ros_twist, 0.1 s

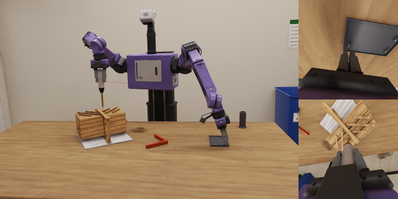R 496 -146 1098, 0 0 -100, 26 -97 0, 36. L 457 576 800, -6 28 -96, -98 -21 0, 8. Base. Camera 1859 765 1324, -89 -39 -21, -40 92 -4

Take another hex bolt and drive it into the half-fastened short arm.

right_twist: {linear: {x: 0.001, y: 0.002, z: -0.025}, angular: {x: 0.00, y: 0.00, z: 0.00}}
right_gripper: {position: 0.001}
left_twist: {linear: {x: 0.001, y: 0.003, z: -0.035}, angular: {x: 0.00, y: 0.00, z: 0.00}}
left_gripper: {position: 0.009}
cmd_vel: {linear: {x: 0.000, y: 0.000}, angular: {z: 0.00}}
